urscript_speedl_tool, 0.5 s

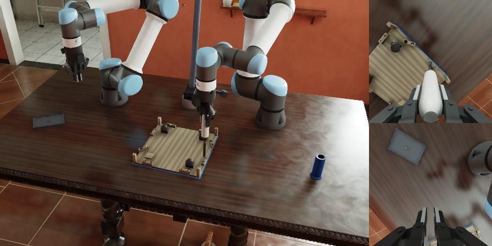R -477 799 1555, 0 100 0, 70 0 71, 11. L 87 852 1282, 1 100 0, 45 -1 -89, 29. Camera 1075, 0 56 83, 100 -1 0

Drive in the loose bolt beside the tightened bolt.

speedl(in_tool([0.000, 0.000, 0.000, 0.00, 0.00, 0.00]), a=5) # right
rq_move(221) # right
speedl(in_tool([0.006, 0.002, 0.014, 0.00, 0.00, 0.00]), a=5) # left
rq_move(196) # left
